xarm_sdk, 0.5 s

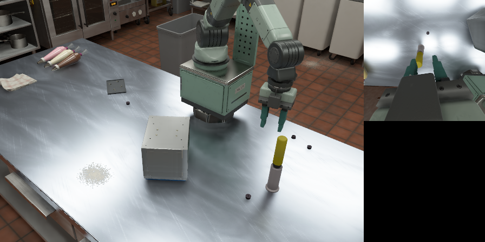R 312 436 294, 5 1 -100, 24 -97 0, 41. Camera 1136 790 892, -62 -54 -57, -66 75 0
arm.set_servo_cartesian([312.3, 435.7, 293.6, -179.9, -3.2, 13.6])
arm.set_gripper_position(373)

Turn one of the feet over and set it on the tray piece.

arm.set_servo_cartesian([350.4, 419.3, 218.8, -180.1, -5.5, 45.1])
arm.set_gripper_position(301)
